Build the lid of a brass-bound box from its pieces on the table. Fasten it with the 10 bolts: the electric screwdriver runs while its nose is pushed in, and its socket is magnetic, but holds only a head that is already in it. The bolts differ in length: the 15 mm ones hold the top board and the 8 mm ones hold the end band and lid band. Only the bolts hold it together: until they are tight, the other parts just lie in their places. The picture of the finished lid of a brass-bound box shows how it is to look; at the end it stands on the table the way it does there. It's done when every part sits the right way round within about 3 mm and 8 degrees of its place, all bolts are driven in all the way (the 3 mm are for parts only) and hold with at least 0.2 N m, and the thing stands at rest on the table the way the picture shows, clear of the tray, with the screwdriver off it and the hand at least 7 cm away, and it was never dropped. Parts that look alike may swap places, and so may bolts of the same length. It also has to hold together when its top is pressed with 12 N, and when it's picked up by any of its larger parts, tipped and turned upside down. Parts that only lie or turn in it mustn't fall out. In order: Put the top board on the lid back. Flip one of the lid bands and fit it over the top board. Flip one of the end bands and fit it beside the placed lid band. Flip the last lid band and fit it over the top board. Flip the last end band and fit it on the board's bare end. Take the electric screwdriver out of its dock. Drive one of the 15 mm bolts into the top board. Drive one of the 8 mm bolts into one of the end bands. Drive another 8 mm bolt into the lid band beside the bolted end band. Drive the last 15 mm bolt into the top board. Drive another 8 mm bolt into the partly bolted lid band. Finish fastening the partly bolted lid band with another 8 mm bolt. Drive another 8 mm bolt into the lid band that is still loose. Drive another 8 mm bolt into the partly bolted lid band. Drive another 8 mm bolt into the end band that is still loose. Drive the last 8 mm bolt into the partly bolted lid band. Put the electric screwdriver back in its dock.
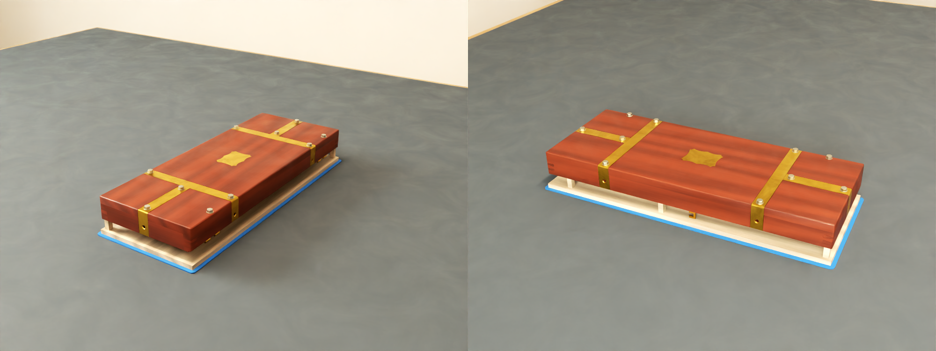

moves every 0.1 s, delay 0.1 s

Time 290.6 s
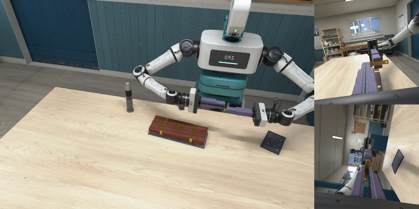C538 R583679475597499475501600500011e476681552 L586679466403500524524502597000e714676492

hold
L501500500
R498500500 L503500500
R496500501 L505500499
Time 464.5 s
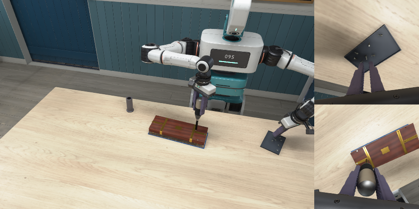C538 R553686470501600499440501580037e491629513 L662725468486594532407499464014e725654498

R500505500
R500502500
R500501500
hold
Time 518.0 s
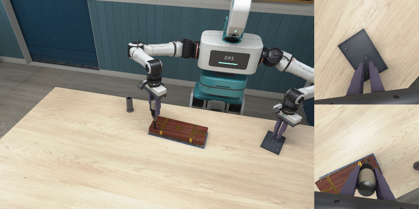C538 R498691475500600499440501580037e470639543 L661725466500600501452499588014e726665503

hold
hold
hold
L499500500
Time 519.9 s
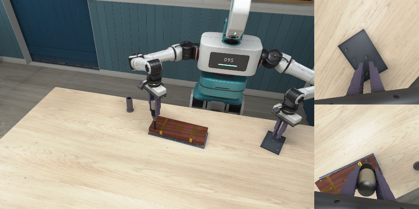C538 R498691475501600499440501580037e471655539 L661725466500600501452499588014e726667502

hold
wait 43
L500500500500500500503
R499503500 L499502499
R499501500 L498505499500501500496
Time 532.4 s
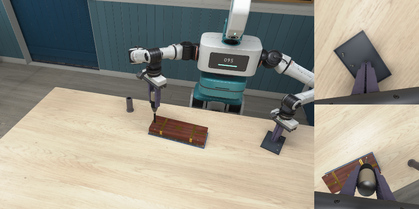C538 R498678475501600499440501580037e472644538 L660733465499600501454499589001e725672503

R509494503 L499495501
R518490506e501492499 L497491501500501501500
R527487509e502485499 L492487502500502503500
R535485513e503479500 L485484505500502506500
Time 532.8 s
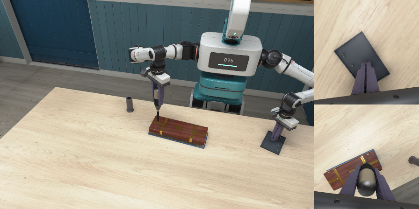C538 R503675477500600499440501580037e472643538 L659730465498600501455498589001e725671502

R541485516500500500500e504475500 L477482508500503509500
R546487517e507471498 L469483511501505512500
R549491517500501500500e509472495 L462484513500506515500
R550496517 L458485514500507517500
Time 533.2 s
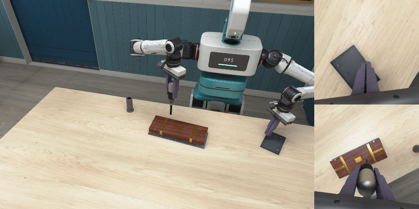C538 R522670484500600499440501580037e474632537 L647723469484599502461492592001e725670502

R550500518 L456486515499507517500
R549504518 L455489516499507518500
R548508518500501499500e515488482 L455491516499506518500
R547511516 L455494516498506518500
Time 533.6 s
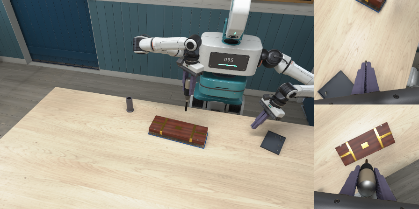C538 R543671492499600498441501580037e480625531 L628717476459591504474485595001e724672501

R542513514 L455497516497506518500
R535513512 L455499516497506518500
R527511509 L455500516497506518500
R518507506 L455500517497505518500
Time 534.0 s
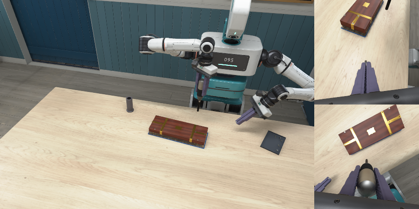C538 R560677498499600499441501581037e488621522 L609716483437578505488484598001e721679502

R510503503 L456501517496505518500
L457504516495505518500
L457507515495504518500
R500499500 L458510515495503517500
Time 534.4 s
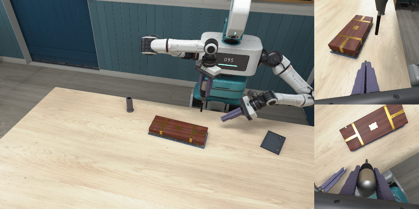C538 R563679499500600499441501581037e491621519 L590717490419559507499488599001e716691505

L460512515495503517500
L462513514495503517500
L465512513495502515500
L471511511495501513500
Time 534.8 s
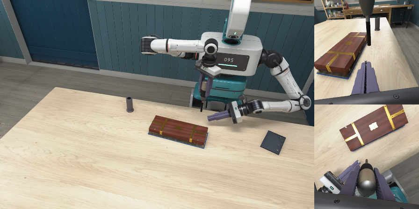C538 R563679499500600499441501581037e491621519 L572722496407537508506496600001e707704511

L479509509496501510500
L487507506498501506500
L493504503499501503500
L497502501
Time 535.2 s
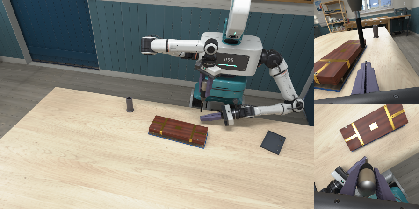C538 R563679499500600499441501581037e491621519 L564725500403525508508501600001e702710514

hold
hold
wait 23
L500498500
L500495500
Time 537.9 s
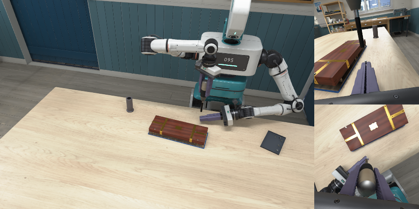C538 R563679499500600499441501581037e491621519 L564725500403524508508502600001e701710514

L501490499
L501486499
L501485499
L500485500
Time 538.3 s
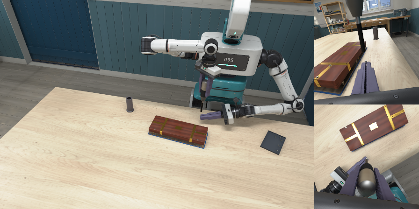C538 R563679499500600499441501581037e491621519 L564722500403524508508502600001e701710513

L500487500
L500490500
L500493500
L500495500
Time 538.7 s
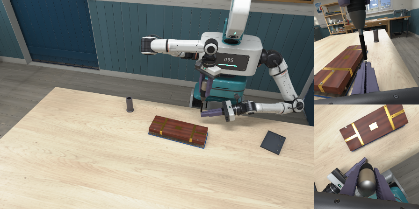C538 R563679499500600499441501581037e491621519 L564716499403524508508502600001e701710513

R500499500500497500500 L500496500
R500499500500492500500
R500500500500489500500
R500500500500488500500
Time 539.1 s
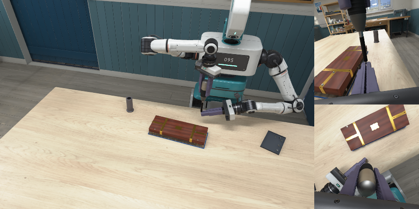C538 R564678499500600499437501577037e490621519 L564715499403525508508502600001e701710513

R500500500500487500500
R500500500500487500500
R500500500500488500500
R501500500500488500500
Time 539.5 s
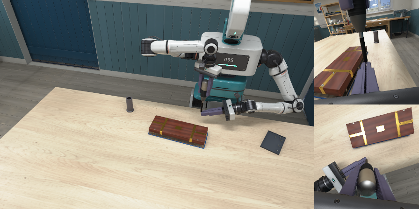C538 R564679499501600499423501564037e491623518 L564715499403524508508502600001e701710513

R501499501500494500500
R500499500500502500500 L500499500
R500500500500508500500
R500500500500511500500
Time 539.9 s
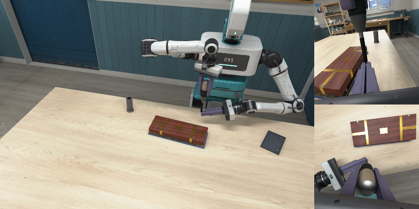C538 R564679499500600499418501557037e491623517 L564715499403524508508502600001e701710513

R500499500500512500500
R500500501500511500500
R500500500500503500500
R500500500500496500500
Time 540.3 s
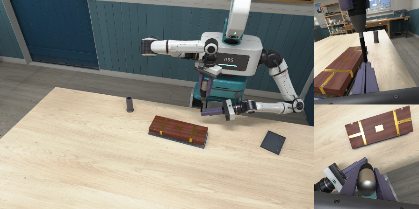C538 R564679499500600498429501570037e491622518 L564715499403524508508502600001e701710513

R500499500500496500500
R500499500500498500500
hold
hold
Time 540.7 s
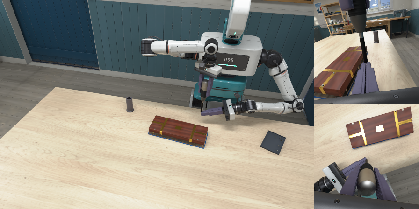C538 R564679499500600498426501567037e491623518 L564714499403524508508502600001e701710513

Re501522489 Le493512518
hold
hold
hold
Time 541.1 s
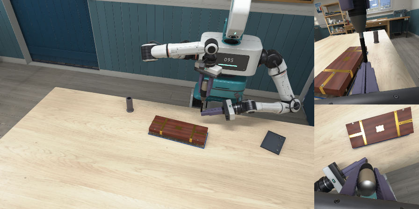C538 R564679499500600499426501567037e491628515 L564714499403525508509501600001e699713517

L500500500500500501514
L500500500500500500506
hold
hold
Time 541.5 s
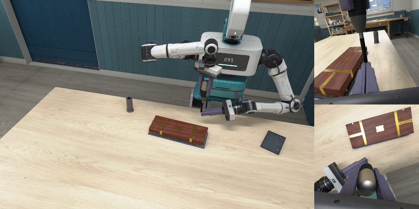C538 R564679499500600499426501567037e491628515 L564714499403524508508502600001e699713517

hold
R500497500
R500493501
R500489500
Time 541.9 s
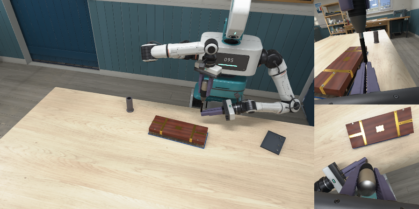C538 R564678499500600499426501567037e491628515 L564714499403524508508502600003e699713517

R500487500
R500486500
R500486500
R500486500
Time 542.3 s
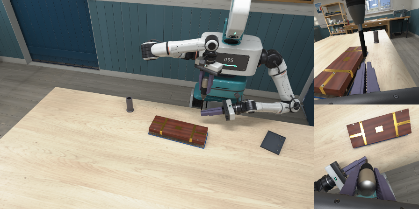C538 R564674499500600499426501567037e492626515 L564714499403524508508502600003e699713517

R500487500
R501489500
R500493500
R500496500
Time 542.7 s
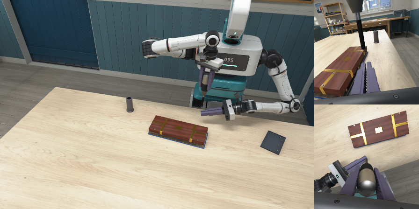C538 R564668499500600498426501567037e492623516 L564714499403524508508502600003e699713517

hold
hold
hold
Re501507496 Le498504507
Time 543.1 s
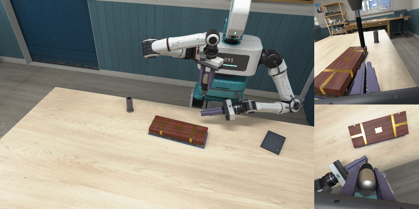C538 R564668499500600499426501567037e493623516 L564714499403524508508502600003e699713517

hold
hold
hold
hold
hold
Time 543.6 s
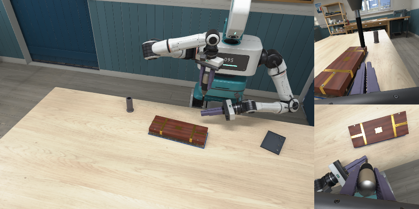C538 R564668499500600498426501567037e493625515 L564714499403524508508502600003e698714519

hold
hold
hold
hold
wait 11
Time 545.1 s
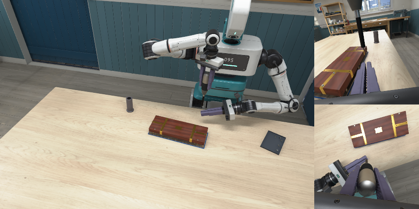C538 R564668499500600498426501567037e493625515 L564714499403524508508502600003e698714519

hold
hold
hold
hold
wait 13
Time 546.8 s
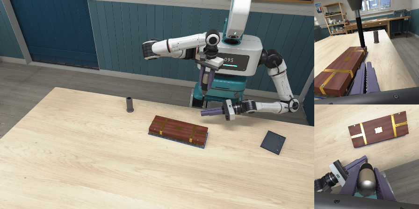C538 R564668499500600498426501567037e493625515 L564714499403524508508502600003e698714519

hold
hold
hold
hold
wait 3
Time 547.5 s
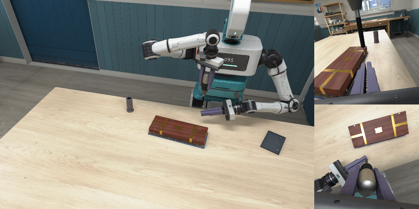C538 R564668499500600498426501567037e493625515 L564714499403524508508502600003e698714519

hold
hold
hold
hold
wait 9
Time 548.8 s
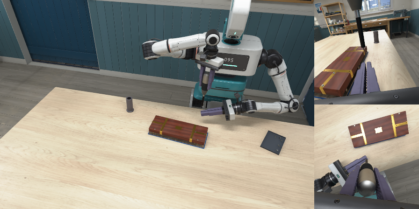C538 R564668499500600498426501567037e493625515 L564714499403524508508502600003e698714519

hold
hold
hold
hold
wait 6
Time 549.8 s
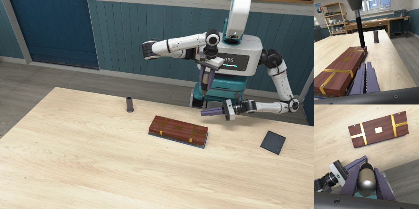C538 R564668499500600498426501567037e493625515 L564714499403524508508502600003e698714519

hold
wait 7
L501500500
R499498499e499496503 L502500500
R497499495500502500500e497493506 L505499500
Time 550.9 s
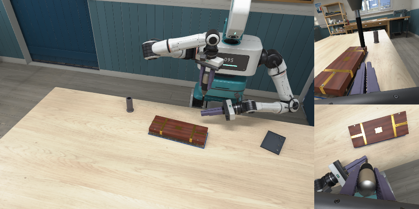C538 R564668499500600499426501567037e493625515 L564714499403524508508502600003e698714519

R493503489500504500500e495493509 L509498499499500500500
R489508482500506500500e493497509 L513497498498501499500
R485515477500508500500 L519494497495502497500
R485520476500509500500 L524493495491503495504
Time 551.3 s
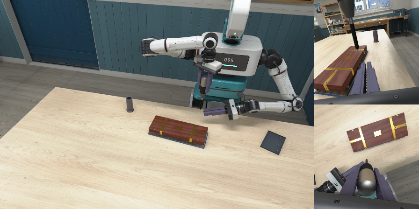C538 R560671493500600499430501572037e491623518 L569713499404526508509504599003e702712518

R487521479500508500500 L527493493487505492500
R491518484499506500500 L530492490483506490505
R494513491499504500500 L532491489481508489500
R497507496500503500500 L532492490480510488503
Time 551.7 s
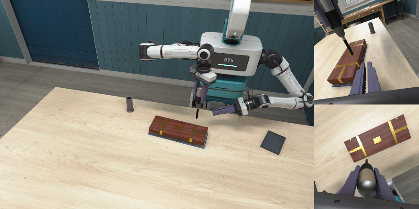C538 R555680484500600499439501579037e488628518 L581710495409540508519523595006e712702513

R499502499500501500500 L533492489480511487500
L533493488480511487500
L534495488481512487500
L534497489482514487500
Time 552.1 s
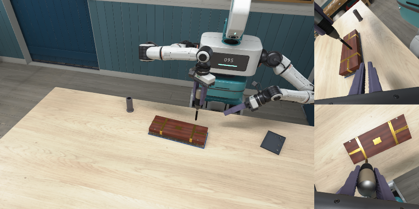C538 R554681484500600499440501580037e488629518 L596707490420559507540545580008e719688506

L535499489483515487500
L536502488484516487503
L536503487485516486500
L536503487485517486504
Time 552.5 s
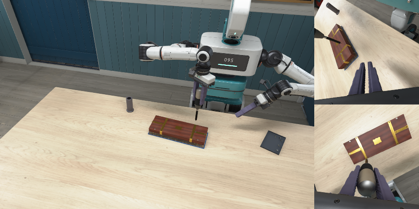C538 R554681484500600499440501580037e488629518 L612706485435575507565552555008e724676505

L536504487486518487500
L537505487487518487500
L537506488488519486500
L537507488489520485500
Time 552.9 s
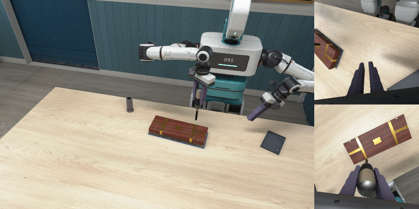C538 R554681484500600499440501580037e488629518 L628708480453588505586545524012e727670504

L536509488490520486504
L536512489491520486500
L536514489493521486497
L535514488494521486500
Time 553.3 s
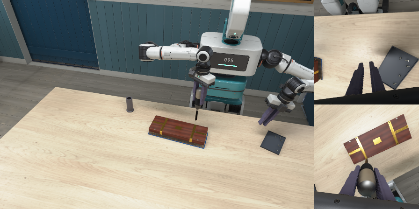C538 R554681484500600499440501580037e488629518 L644712475473596503596527490016e727668504

L534515488495521486500
L532515489495519486500
L526516492496516488500
L520516494498513491500
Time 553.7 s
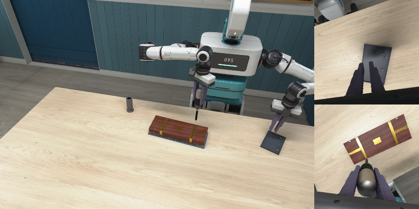C538 R554681484500600499440501580037e488629518 L658719470494600501592506460013e727668504

L514515496499509494500
L508512497499505497500
L503508499
L501505500
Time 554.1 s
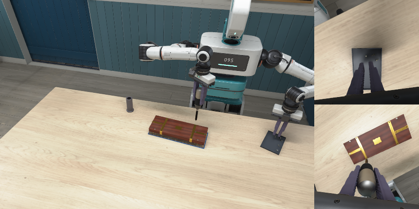C538 R554681484500600499440501580037e488629518 L663725468501600500586499450013e727668504

hold
L500501500
hold
hold
hold
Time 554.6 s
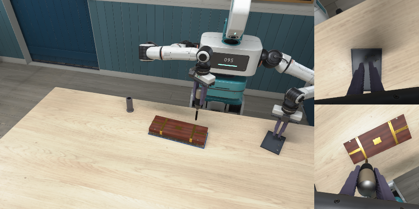C538 R554681484500600499440501580037e488629518 L663726468501600500586499450013e727669505

hold
hold
hold
hold
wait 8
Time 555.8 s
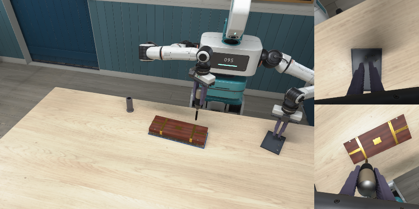C538 R554681484500600499440501580037e488629518 L663726468501600500586499450013e727668505

hold
hold
hold
hold
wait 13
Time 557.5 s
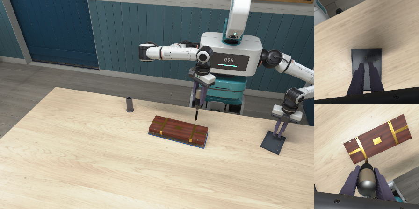C538 R554681484500600499440501580037e488629518 L663726468501600500586499450013e727668505

hold
hold
hold
hold
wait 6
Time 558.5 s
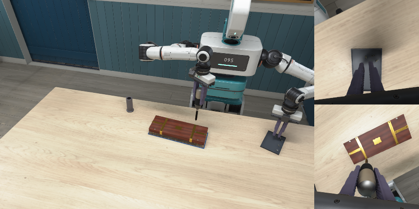C538 R554681484500600499440501580037e488629518 L663726468501600500586499450013e727668505

hold
hold
hold
hold
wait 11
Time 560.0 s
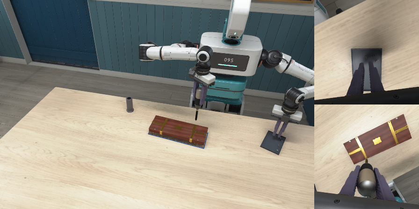C538 R554681484500600499440501580037e488629518 L663726468501600500586499450013e727668505

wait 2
R500501500
R500504500
R500508499
R501511499
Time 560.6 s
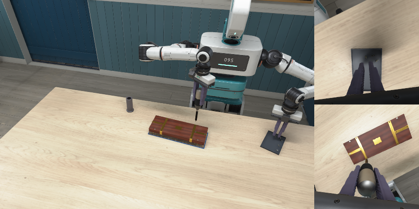C538 R554682484500600499440501580037e487630518 L663726468501600500586499450013e727668505

R501512499
R500511500
R500508500
R500504500
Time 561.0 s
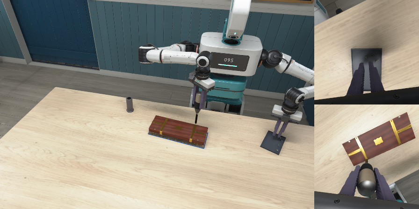C538 R555687483500600499440501580037e487632517 L663726468501600500586499450013e727668505

R500501500
R500501500
hold
hold
